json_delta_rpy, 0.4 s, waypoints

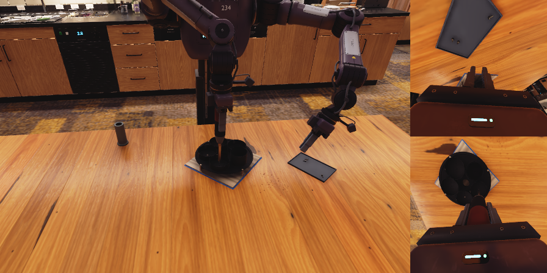R 501 -27 966, 0 0 -100, 99 12 0, 37. L 504 277 852, 10 -52 -85, 91 -28 29, 15. Base. Camera 1251 -133 1420, -83 6 -55, 8 100 -1

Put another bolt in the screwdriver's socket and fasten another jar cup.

{"right": {"position": {"x": -0.5, "y": -0.1, "z": 0.1}, "grip": 0.25}, "left": {"position": {"x": 21.1, "y": 16.1, "z": -5.9}, "rotation": {"roll": 10.0, "pitch": 13.8, "yaw": 30.0}}, "base": {"forward": 0.0, "left": 0.1, "turn_left": 0.0}}
